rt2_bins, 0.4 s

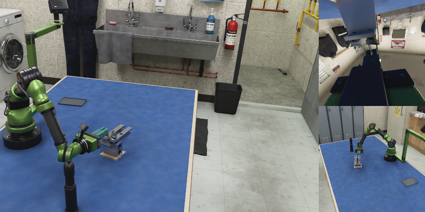R 412 -49 134, 41 91 0, -91 41 -2, 6. Camera 770 -1210 832, -10 90 -42, 99 14 6

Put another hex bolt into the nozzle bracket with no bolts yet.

0 129 128 122 128 128 128 255
